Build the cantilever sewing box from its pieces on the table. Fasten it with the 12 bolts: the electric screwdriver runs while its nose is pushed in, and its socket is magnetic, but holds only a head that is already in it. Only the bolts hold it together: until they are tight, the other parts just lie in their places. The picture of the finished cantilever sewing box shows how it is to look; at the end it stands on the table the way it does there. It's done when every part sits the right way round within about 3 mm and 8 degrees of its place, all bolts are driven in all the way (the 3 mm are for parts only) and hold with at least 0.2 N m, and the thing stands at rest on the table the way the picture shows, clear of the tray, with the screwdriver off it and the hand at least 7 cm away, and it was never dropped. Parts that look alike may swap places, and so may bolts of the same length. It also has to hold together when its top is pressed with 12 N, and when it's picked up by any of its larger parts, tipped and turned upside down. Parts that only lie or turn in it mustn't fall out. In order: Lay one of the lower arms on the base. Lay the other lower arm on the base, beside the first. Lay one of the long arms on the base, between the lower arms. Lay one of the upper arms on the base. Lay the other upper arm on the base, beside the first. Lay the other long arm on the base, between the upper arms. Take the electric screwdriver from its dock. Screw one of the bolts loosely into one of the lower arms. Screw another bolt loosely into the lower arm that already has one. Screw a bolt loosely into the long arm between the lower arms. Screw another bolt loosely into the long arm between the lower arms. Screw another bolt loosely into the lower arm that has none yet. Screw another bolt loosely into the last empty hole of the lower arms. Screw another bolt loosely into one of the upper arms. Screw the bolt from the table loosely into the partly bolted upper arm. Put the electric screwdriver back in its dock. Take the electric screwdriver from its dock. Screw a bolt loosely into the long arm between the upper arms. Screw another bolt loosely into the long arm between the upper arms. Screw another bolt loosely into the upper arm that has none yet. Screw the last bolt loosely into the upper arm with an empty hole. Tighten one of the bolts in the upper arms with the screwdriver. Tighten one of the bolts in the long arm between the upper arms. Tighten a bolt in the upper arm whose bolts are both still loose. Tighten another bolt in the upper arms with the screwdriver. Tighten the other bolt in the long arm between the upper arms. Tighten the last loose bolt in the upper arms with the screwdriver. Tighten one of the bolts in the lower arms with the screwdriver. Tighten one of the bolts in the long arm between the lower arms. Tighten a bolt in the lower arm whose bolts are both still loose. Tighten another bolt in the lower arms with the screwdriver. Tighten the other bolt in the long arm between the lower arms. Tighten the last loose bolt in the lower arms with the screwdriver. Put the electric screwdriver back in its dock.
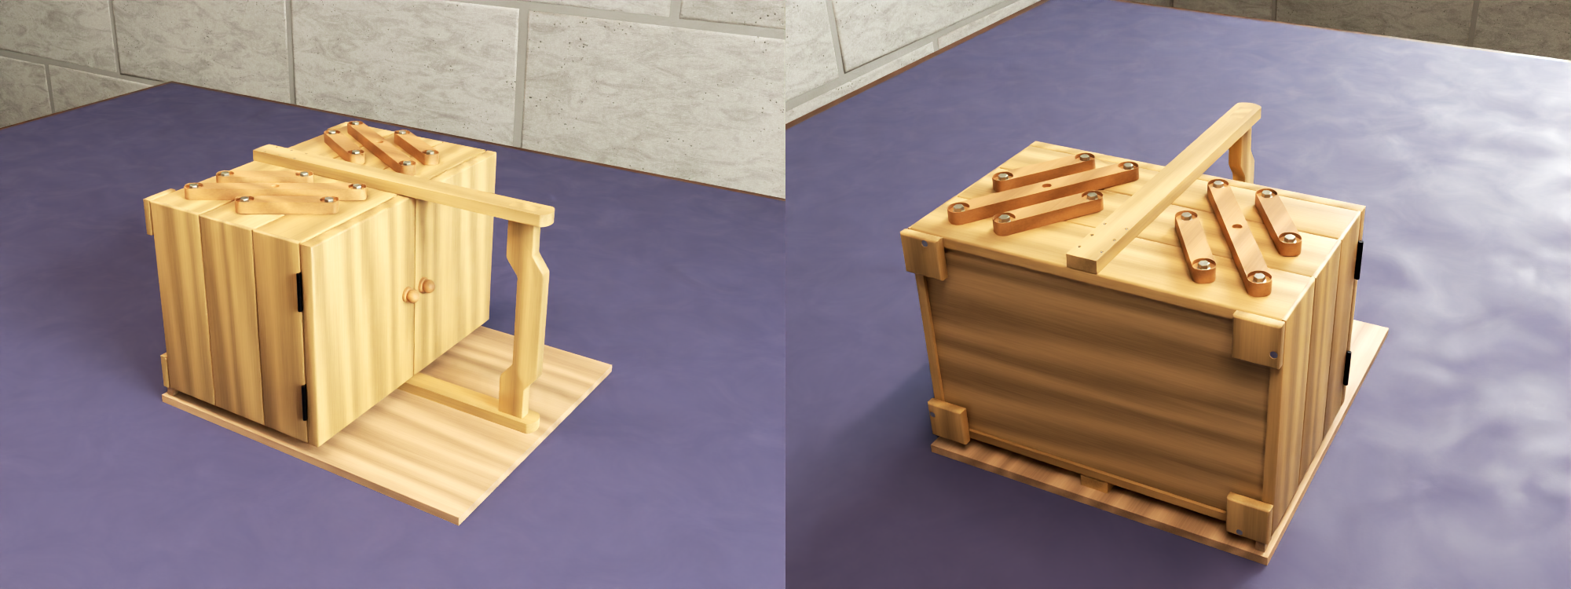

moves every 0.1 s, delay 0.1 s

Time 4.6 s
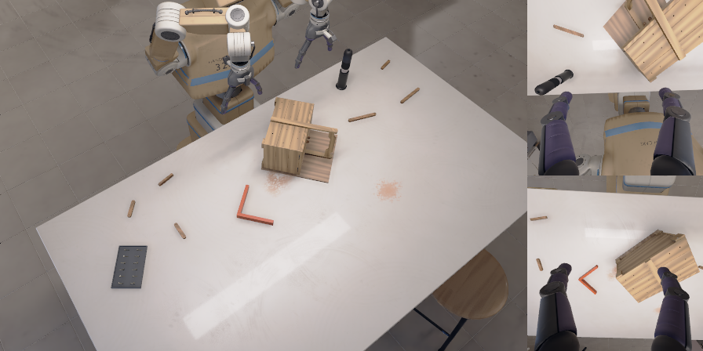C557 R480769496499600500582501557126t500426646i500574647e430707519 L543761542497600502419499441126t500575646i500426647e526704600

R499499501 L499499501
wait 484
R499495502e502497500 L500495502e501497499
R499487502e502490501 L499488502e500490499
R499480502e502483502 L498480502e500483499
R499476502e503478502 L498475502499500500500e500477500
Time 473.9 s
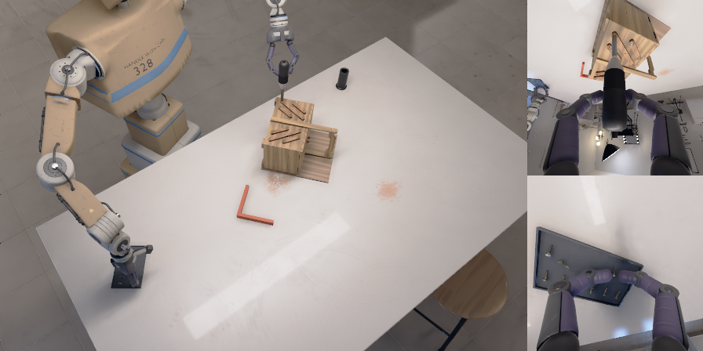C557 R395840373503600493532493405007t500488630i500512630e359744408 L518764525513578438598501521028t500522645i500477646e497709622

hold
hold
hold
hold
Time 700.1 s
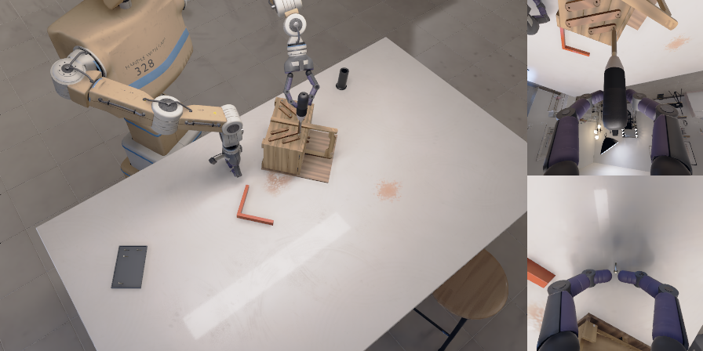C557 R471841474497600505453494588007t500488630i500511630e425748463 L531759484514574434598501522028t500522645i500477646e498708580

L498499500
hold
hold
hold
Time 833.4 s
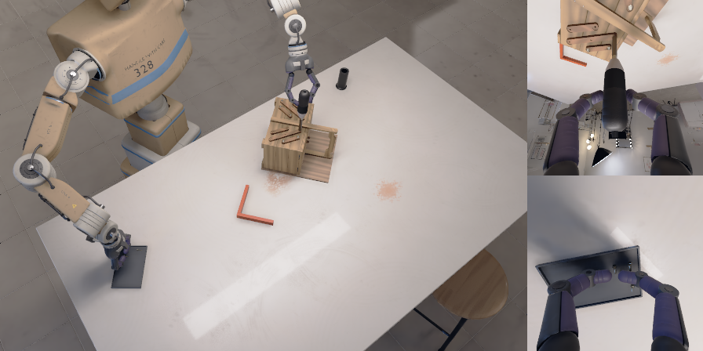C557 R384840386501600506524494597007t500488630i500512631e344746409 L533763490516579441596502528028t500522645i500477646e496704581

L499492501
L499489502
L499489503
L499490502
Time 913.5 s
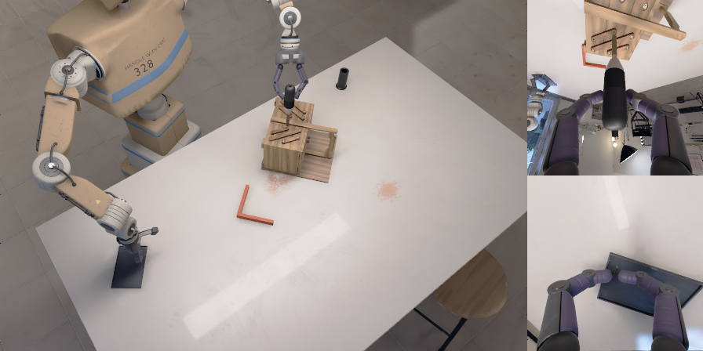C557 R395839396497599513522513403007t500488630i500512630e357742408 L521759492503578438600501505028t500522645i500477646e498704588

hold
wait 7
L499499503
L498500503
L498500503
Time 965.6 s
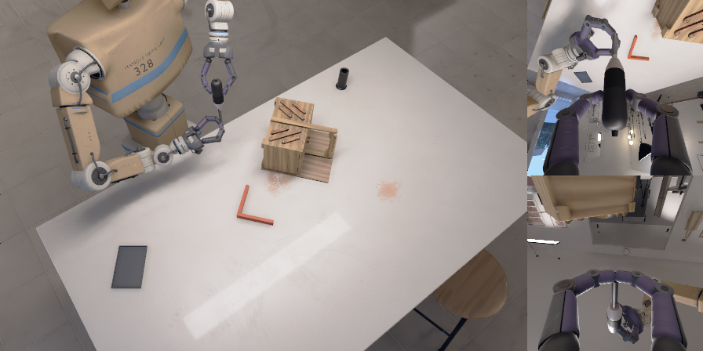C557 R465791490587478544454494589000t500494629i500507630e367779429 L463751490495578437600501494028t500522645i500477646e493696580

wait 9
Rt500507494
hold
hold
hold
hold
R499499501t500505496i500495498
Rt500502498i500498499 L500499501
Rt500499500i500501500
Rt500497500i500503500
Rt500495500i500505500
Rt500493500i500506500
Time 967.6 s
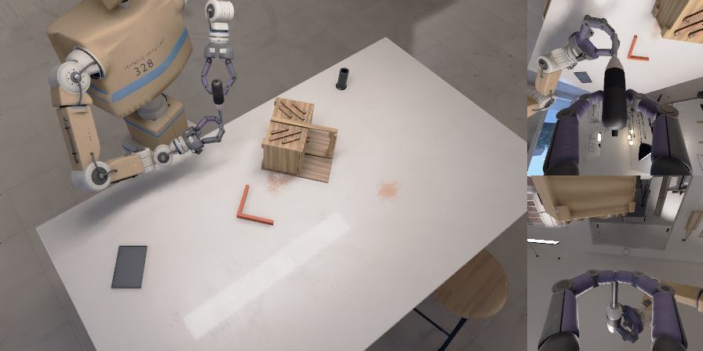C557 R465792490587478544454494589000t500492629i500508630e367779429 L464752490495578437600501494028t500522645i500477646e493697580

Rt500495501
hold
hold
hold
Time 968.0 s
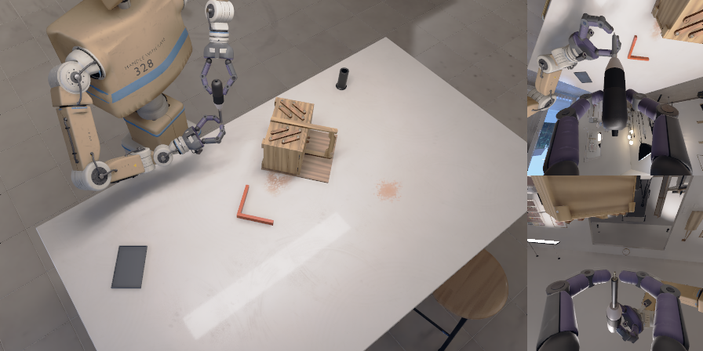C557 R465792490587478544454494589011t500486630i500513630e367779429 L464752490495578437600501494028t500522645i500477646e493697580

R499499501
R495500499 L501497502
R490501495499500501500 L503497502
R490500484495500504500 L506497501
R493497472490501507500 L508498501
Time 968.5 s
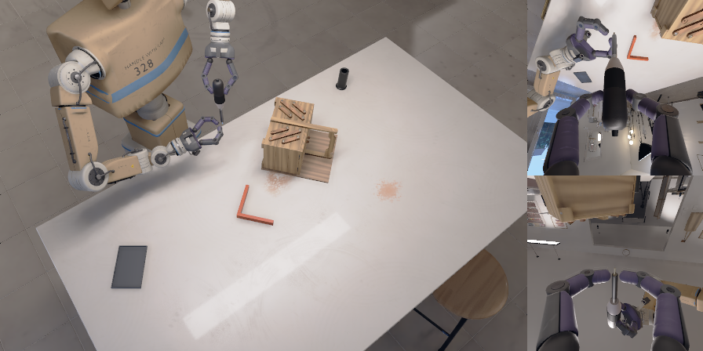C557 R462792486588482544454495589011t500486630i500513630e363776425 L465751490495578437600501494028t500522645i500477646e494697581

R504492464485501511500 L511499501
R515487460481500515500 L515499501
R519485458479499517500 L520499501500499500500
R519485459479498517500 L523498502
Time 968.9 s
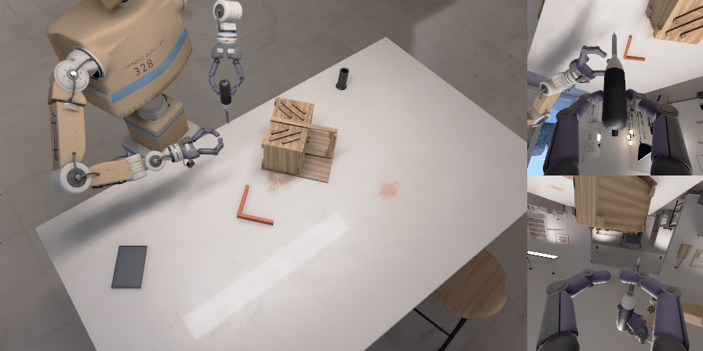C557 R467789469589512544455509589011t500486630i500513630e360757412 L472752490495578437600501494028t500522645i500477646e495699583

R517485461480497517500 L524498502
R514486463480496517500e515452489 L525498502
R507487464480495518500 L527499502
R500489467480494518500 L527499502
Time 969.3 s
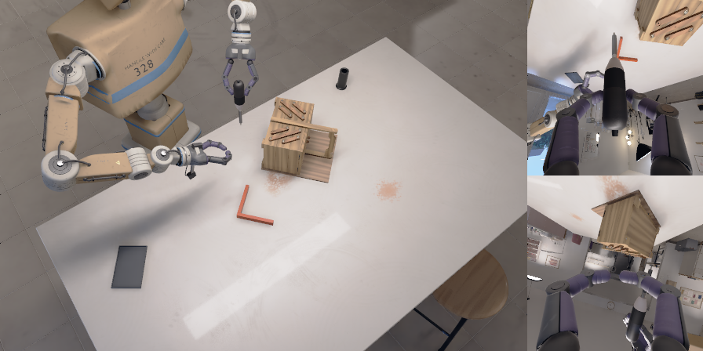C557 R472784451579546540446522581011t500486630i500513630e364736407 L484752490495578438600502494028t500522645i500477646e497701586

R492490472480493518500 L525498501499499499500
R484490475480493519500 L526498501
R474493479481493519500 L526498501
R466496481482492519500 L525499501
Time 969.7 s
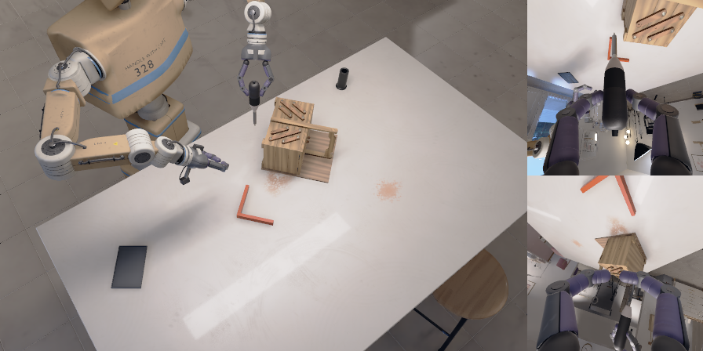C557 R465781439559575529432527568011t500486630i500513630e369721407 L496752489496578437600501495028t500522645i500477646e497703587

R461497483483491519500 L524499501
R459497484484490520500e511471507 L523499501500499500500
R458498483484490521500 L519501501
R460499483485489521500e518473511 L513504501
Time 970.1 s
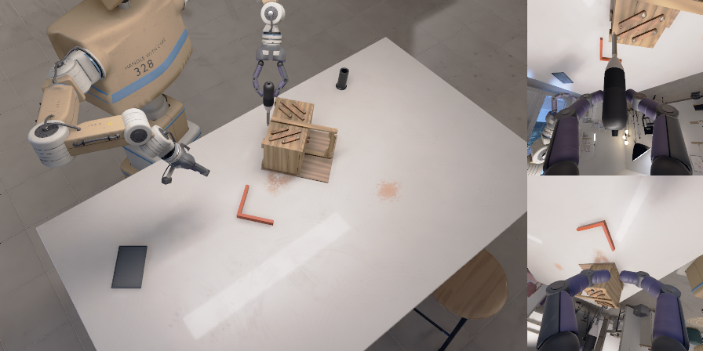C557 R447780430532593515417520553011t500486630i500513630e370709410 L506753489496578437600502495028t500522645i500477646e498703586

R462500484487489521500e518471514 L508507502
R465498485488490520500e518470516 L503506502
R472498489491493515500 L500505502
R482499495495495510500e512487510 L499503502
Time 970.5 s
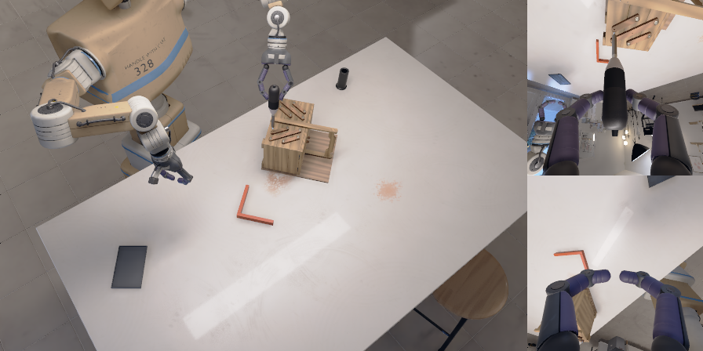C557 R433780423506600501408505539011t500486630i500513630e375699414 L509756489496578437600501496028t500522645i500477646e498705586

R490500499498497506500 L498502502
R497499501 L499501502
L499500501
L499500501
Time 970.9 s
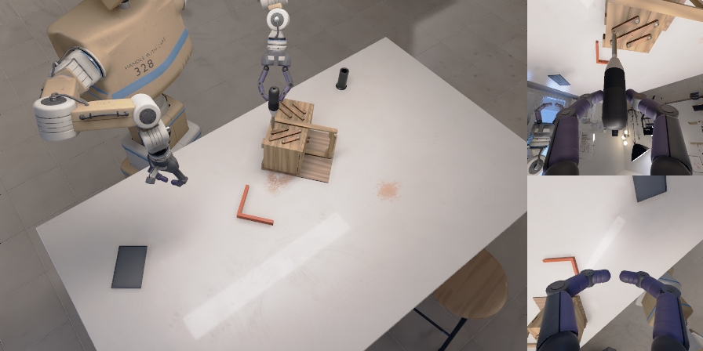C557 R430780422501600499407501537011t500486630i500513630e376697416 L509758489496578437600501496028t500522645i500477646e498706586

L499500502
hold
L499499502
hold
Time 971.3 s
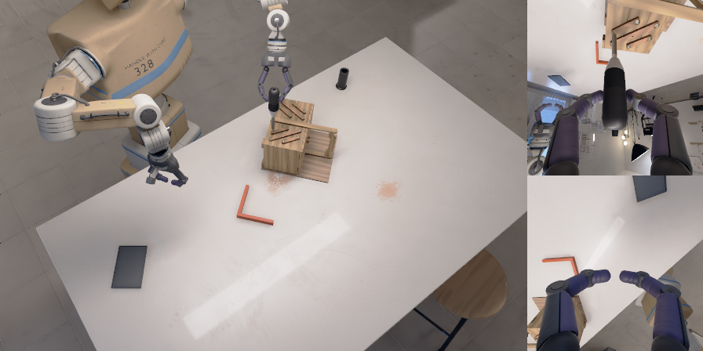C557 R430781422501600499407501537011t500486630i500513630e376697416 L509759489496578437600501496028t500522645i500477646e499707586

hold
hold
hold
hold
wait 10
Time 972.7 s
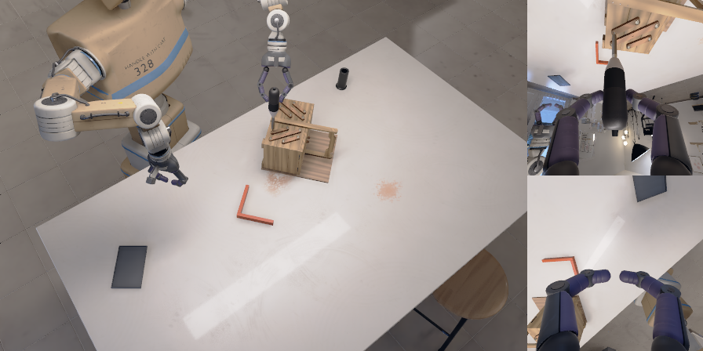C557 R430781422501600499407501537011t500486630i500513630e376697416 L509759489496578437600501496028t500522645i500477646e499707586

hold
hold
hold
hold
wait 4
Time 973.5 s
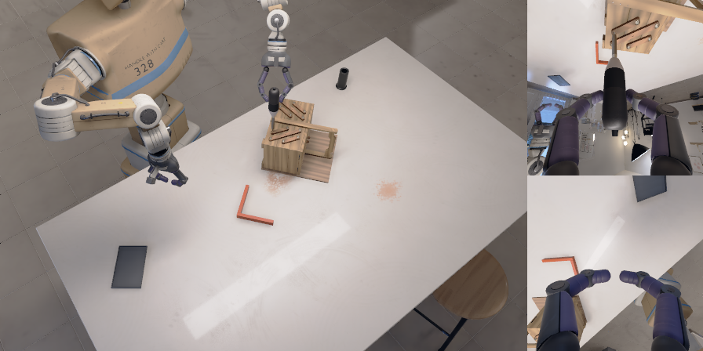C557 R430781422501600499407501537011t500486630i500513630e376697416 L509759489496578437600501496028t500522645i500477646e499707586

hold
hold
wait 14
L499499500
L499500499
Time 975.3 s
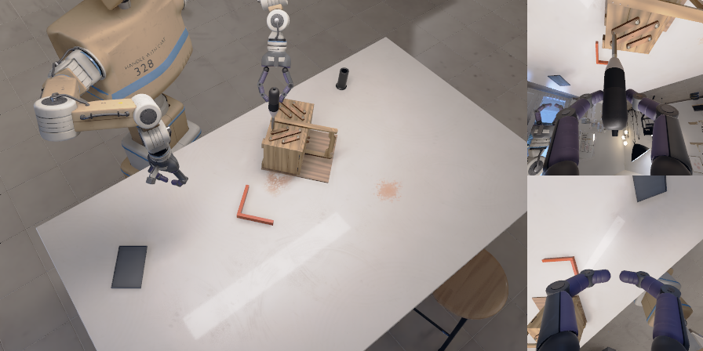C557 R430781422501600499407501537011t500486630i500513630e376697416 L509759489496578437600501496028t500522645i500477646e499707586

L499500499
hold
L498499501
L498500502
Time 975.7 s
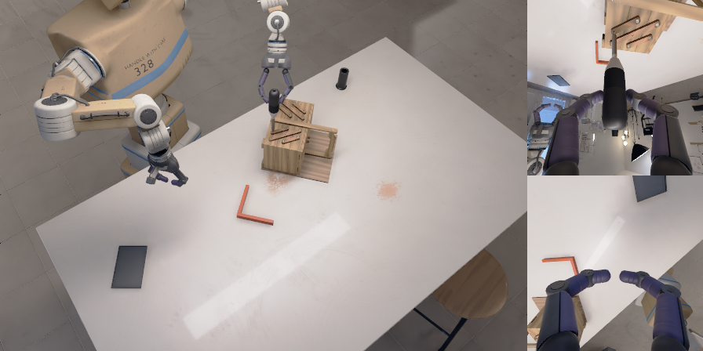C557 R430781422501600499407501537011t500486630i500513630e376697416 L509760488496578437600501496028t500522645i500477646e499707586

L499500502
L499501502
L499501502
L499501502
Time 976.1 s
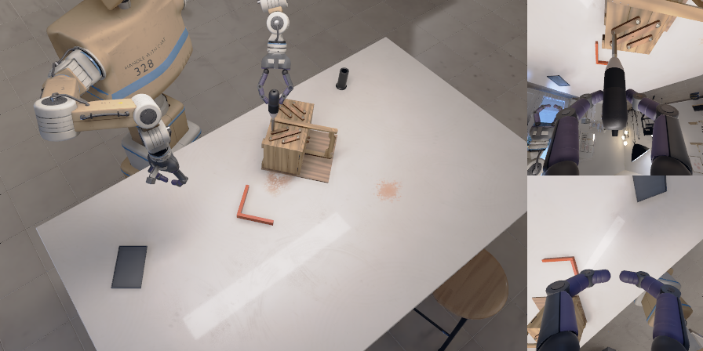C557 R430781422501600499407501537011t500486630i500513630e376697416 L508761488496578437600501496028t500522645i500477646e499708586

L499500502
L498500501
L499500501
L499500501
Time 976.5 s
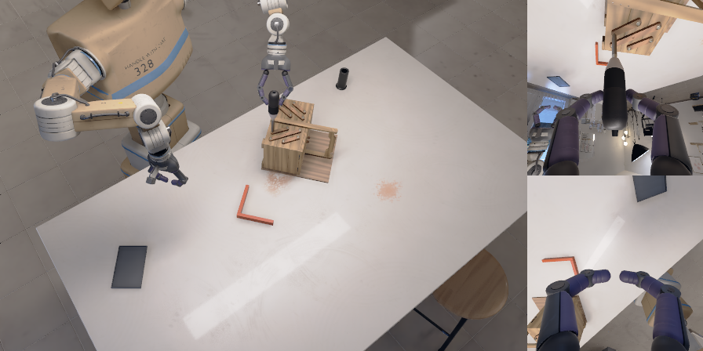C557 R430781422501600499407501537011t500486630i500513630e376697416 L508762488496578437600501496028t500522645i500477646e499708586

L499500502
L499500502
hold
L499498502
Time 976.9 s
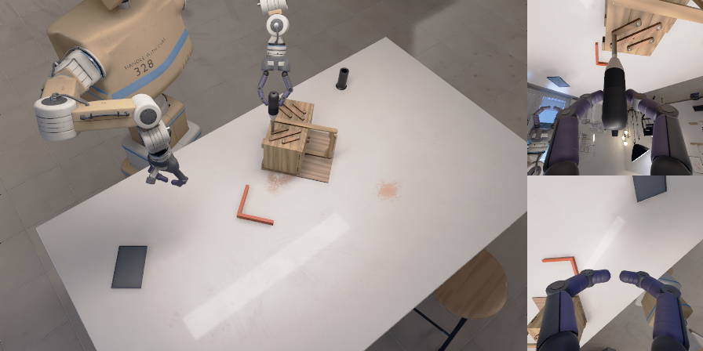C557 R430781422501600499407501537011t500486630i500513630e376697416 L508762488496578437600501496028t500522645i500477646e499709586

hold
L499498501
hold
hold
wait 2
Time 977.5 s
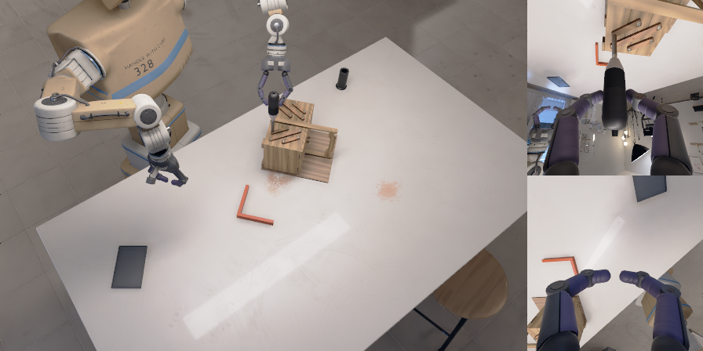C557 R430781422501600499407501537011t500486630i500513630e376697416 L508762488496578437600501496028t500522645i500477646e499709586

hold
hold
hold
hold
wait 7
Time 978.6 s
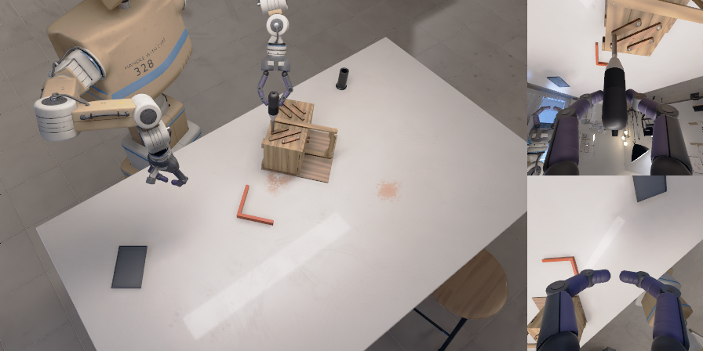C557 R430781422501600499407501537011t500486630i500513630e376697416 L508762488496578437600501496028t500522645i500477646e499709586

hold
hold
hold
hold
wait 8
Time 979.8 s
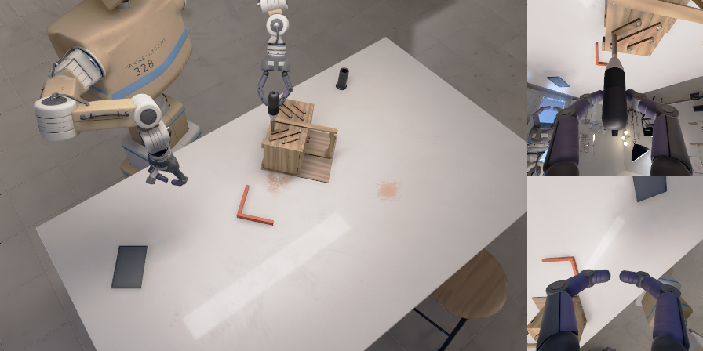C557 R430781422501600499407501537011t500486630i500513630e376697416 L508762488496578437600501496028t500522645i500477646e499709586

hold
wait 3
L499500501
L500502501
L500503502
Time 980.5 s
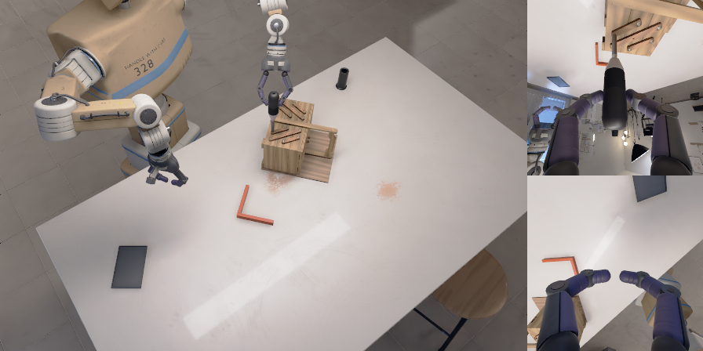C557 R430781422501600499407501537011t500486630i500513630e376697416 L508762488496577437600501496028t500522645i500477646e499709586

L499504502
L499505502i500540479
hold
L499504502
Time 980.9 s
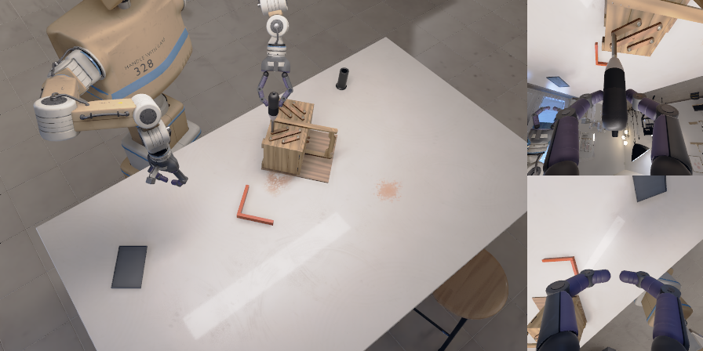C557 R430781422501600499407501537011t500486630i500513630e376697416 L508763488496577437600501496028t500522645i500477646e499710586

hold
hold
hold
hold
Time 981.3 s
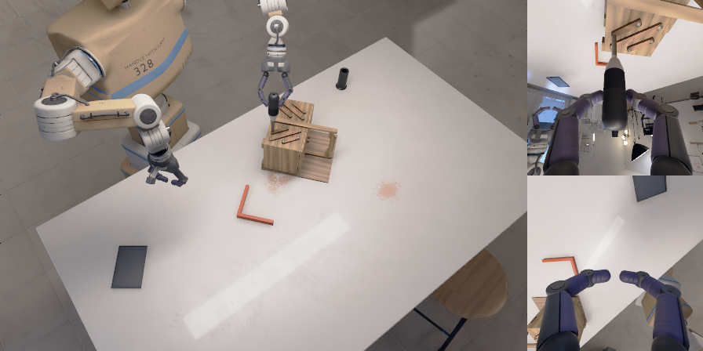C557 R430781422501600499407501537011t500486630i500513630e376697416 L508763488496577437600501496028t500522645i500477646e499710586

hold
hold
hold
hold
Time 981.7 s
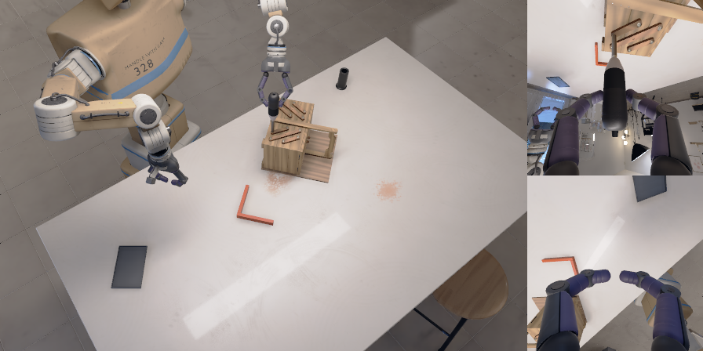C557 R430781422501600499407501537011t500486630i500513630e376697416 L508763488496577437600501496028t500522645i500477646e499710586

hold
L499502502
L500500502
L500498502
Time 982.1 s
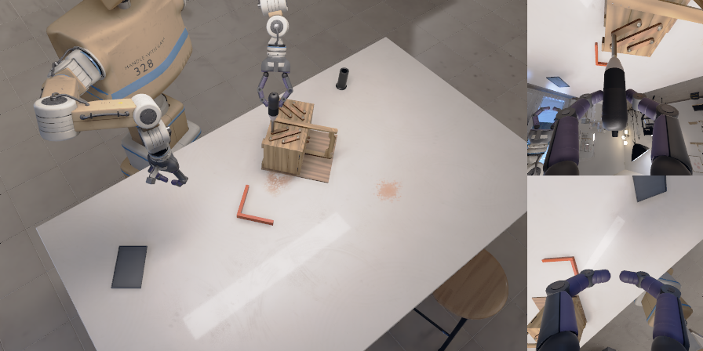C557 R430781422501600499407501537011t500486630i500513630e376697416 L508763488496577437600501496028t500522645i500477646e499710586

L499497501
L498496501
L499494502
L499491502
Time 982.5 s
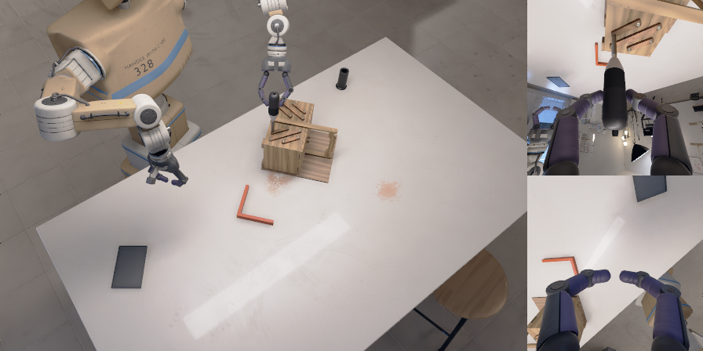C557 R430781422501600499407501537011t500486630i500513630e376697416 L509763488496578437600501496028t500522645i500477646e499709586

L499489501
L498490501
L499491501
L499493501
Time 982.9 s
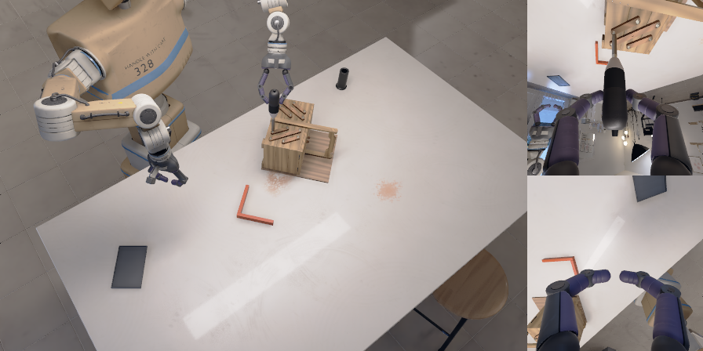C557 R430781422501600499407501537011t500486630i500513630e376697416 L509760488496578437600501496028t500522645i500477646e499707586

L499495501
hold
L499497502
hold
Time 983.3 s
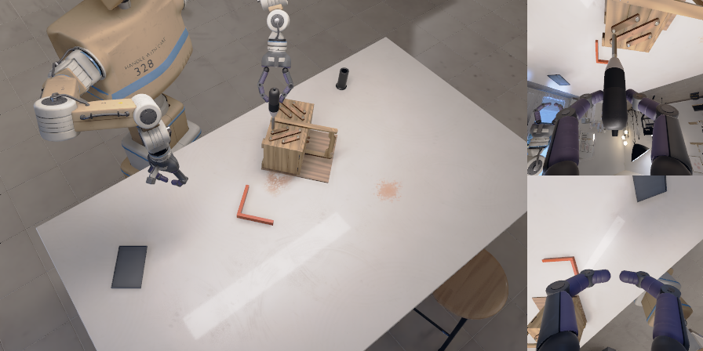C557 R430781422501600499407501537011t500486630i500513630e376697416 L509758488496578437600501496028t500522645i500477646e498706585

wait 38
Rt500499501i500501501
Rt500490509i500510509
Rt500470517i500530517
Rt500456516i500548516
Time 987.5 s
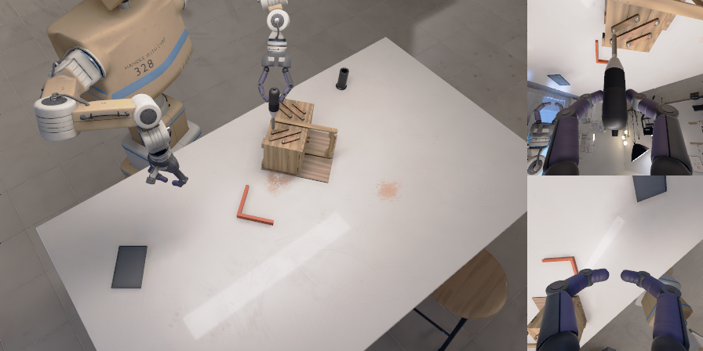C557 R430781422501600499407501537032t500475640i500523639e376697416 L509758488496578437600501496028t500522645i500477646e498706585

Rt500452507i500546508
Ri500530501
Rt500483497i500518497
Ri500509498
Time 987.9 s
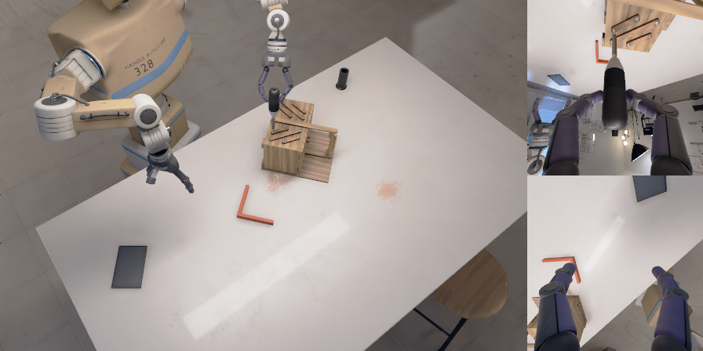C557 R430781422501600499407501537124t500428647i500569648e376697416 L509758488496578437600501496028t500522645i500477646e498706585

Ri500505499
Rt500499500
hold
hold
hold
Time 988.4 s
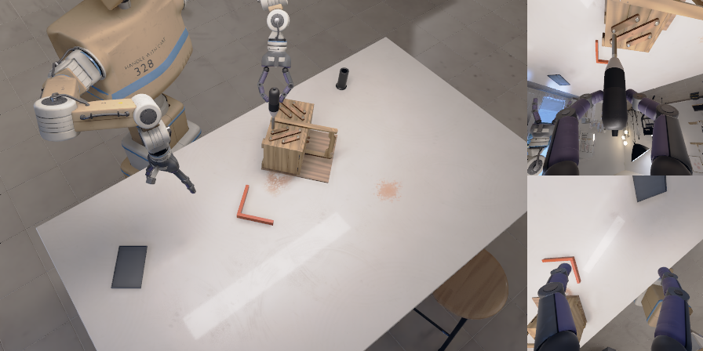C557 R430781422501600499407501537126t500425646i500574647e376697416 L509758488496578437600501496028t500522645i500477646e498706585

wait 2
Rt500504500i500495500
R503498504501501498500t500512500i500488500
R508497509502503496500t500512500i500488500 L499497502
R515494515505505492500t500510500i500489500 L499496502
R522491522508508487500t500507500i500489500 L499495502
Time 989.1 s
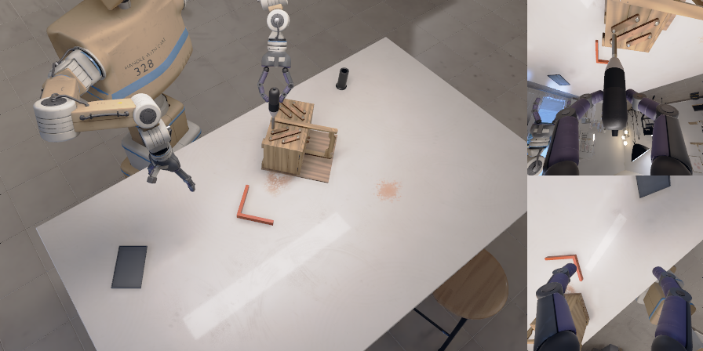C557 R433780425505600502408504540108t500437646i500562647e375698415 L509758488496578437600501496028t500522645i500477646e498706585

R528490529511510484500t500505500i500489500 L498494501
R531489533513511483500t500505500i500489500 L498493501499499500500
R533490534514511482500t500506500i500489500 L498493502499497500500
R533491534515511482500t500507500i500489500 L498493503500495500500
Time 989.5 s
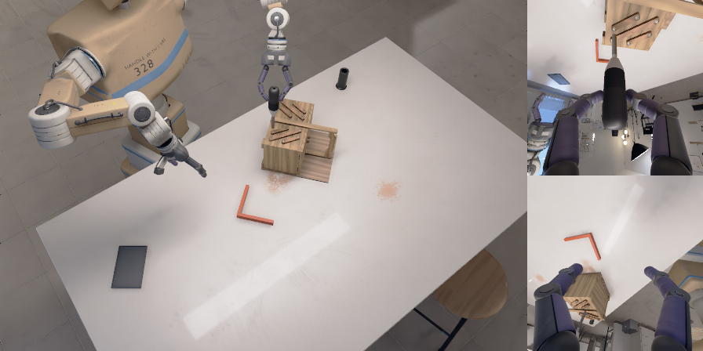C557 R447776437530594515418517555089t500444647i500550647e372703412 L508756488497577436600501497028t500522645i500477646e498705586

R534492534517511482500t500508500i500489500e498518494 L498495503500492500500
R534492534517510483500t500508500i500489500 L497497502500491500500
R534491534518509483500t500508500i500495500 L497499502499491500500
R535490533519509483500t500508500i500495500 L498500502499491500500
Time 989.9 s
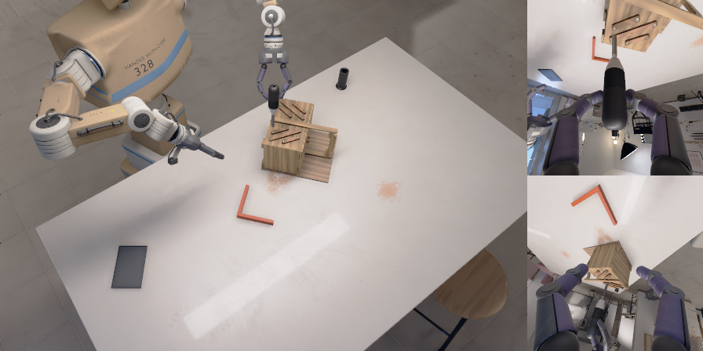C557 R461773450552581527431521570069t500452647i500539647e372708411 L508755488504577437600501507028t500522645i500477646e498705586

R535491532519508484500t500508500i500497500 L498503502500493500500
R534491533519507484500t500501500i500498500 L498504502500496500500
R535491534520507484500t500503499i500492498e519532503 L498504502
R534491533520506485500t500507498i500487497 L500503502e501502499
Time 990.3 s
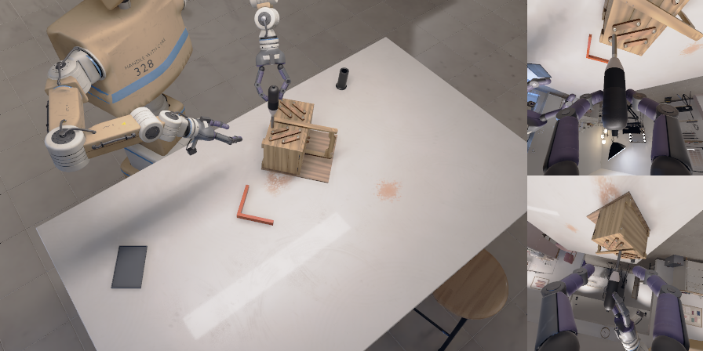C557 R479768465575553540446513583057t500460647i500534647e379723410 L508757489511577437598501518028t500522645i500477646e498707587

R531492532519505486500t500512498i500482496 L500502502
R526492528517504487500t500511498i500488497 L499500501
R518497520513503491500t500499501i500510502 L498502502
R512497512508502494500
